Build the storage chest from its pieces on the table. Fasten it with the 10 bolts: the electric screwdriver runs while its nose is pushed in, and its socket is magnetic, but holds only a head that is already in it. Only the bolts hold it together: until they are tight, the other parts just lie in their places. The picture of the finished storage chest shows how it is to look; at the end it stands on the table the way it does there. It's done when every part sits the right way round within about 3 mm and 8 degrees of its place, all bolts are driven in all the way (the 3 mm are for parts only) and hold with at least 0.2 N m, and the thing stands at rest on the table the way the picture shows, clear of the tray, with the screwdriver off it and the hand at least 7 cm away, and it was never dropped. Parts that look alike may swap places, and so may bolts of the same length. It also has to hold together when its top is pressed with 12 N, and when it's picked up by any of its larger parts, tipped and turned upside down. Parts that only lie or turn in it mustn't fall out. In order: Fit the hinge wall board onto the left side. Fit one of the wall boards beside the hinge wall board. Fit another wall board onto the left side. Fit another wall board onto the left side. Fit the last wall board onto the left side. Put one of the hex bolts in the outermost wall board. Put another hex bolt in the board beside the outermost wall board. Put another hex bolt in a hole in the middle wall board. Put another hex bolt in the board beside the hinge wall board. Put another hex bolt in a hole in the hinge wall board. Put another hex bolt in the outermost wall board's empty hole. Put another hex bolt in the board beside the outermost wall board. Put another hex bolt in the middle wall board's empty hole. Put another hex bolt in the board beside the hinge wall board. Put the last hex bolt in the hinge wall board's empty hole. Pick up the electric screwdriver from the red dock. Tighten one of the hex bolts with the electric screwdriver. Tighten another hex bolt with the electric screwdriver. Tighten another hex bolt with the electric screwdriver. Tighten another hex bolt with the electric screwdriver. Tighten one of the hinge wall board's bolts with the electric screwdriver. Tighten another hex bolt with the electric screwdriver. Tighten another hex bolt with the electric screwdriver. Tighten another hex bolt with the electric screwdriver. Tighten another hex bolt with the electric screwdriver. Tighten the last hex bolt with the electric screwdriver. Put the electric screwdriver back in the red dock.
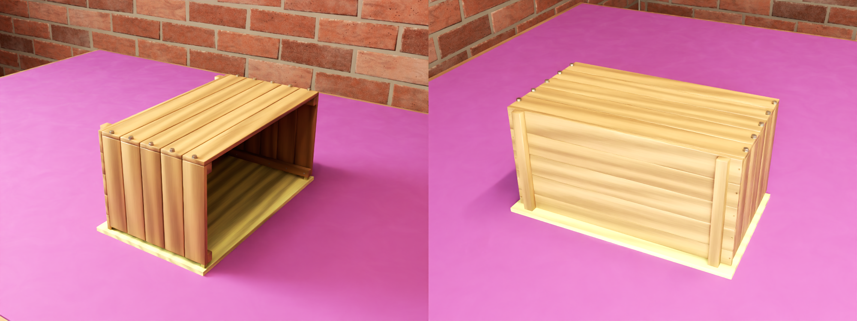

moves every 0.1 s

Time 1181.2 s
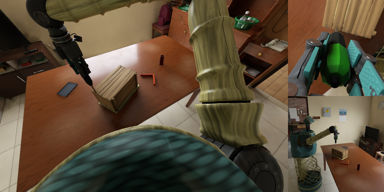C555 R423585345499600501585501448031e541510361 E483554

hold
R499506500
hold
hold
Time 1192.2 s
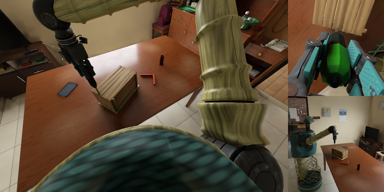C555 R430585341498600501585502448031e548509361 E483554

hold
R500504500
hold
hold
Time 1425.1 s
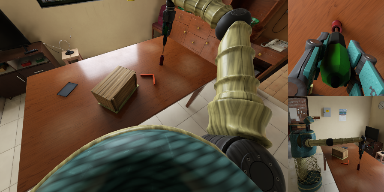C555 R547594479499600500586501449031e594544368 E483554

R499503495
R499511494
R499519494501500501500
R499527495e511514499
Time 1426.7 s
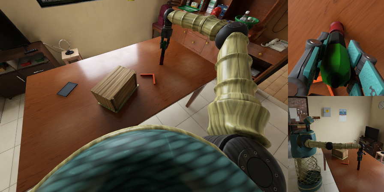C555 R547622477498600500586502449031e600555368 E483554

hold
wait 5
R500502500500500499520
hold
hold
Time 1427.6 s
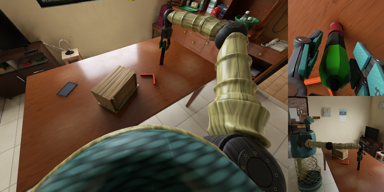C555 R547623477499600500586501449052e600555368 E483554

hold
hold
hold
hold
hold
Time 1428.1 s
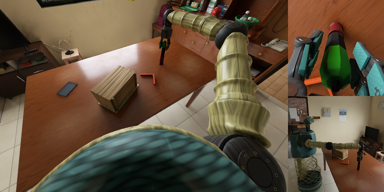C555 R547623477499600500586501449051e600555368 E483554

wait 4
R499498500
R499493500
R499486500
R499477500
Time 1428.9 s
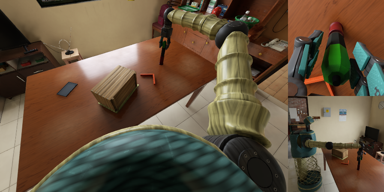C555 R547621477499600500586501449051e600553368 E483554

R498470499e500490499
R499462499
R500459499
R500460500e495485498
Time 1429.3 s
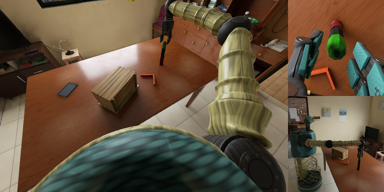C555 R547606477499600500586501449051e599548368 E483554

R500464500
R501476500
R500485500
R499494499
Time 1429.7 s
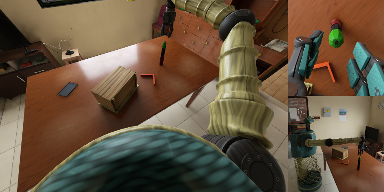C555 R547595477499600500586501449051e597544367 E483554

hold
hold
hold
hold
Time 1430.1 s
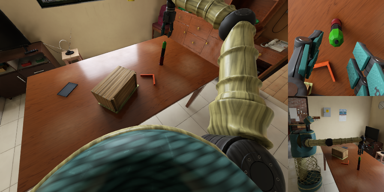C555 R547595477499600500586501449051e597543367 E483554

hold
hold
hold
hold
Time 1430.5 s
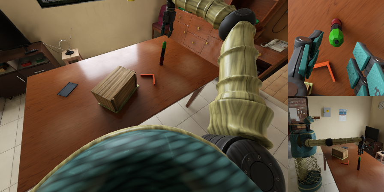C555 R547595477499600500586501449051e597543367 E483554

done
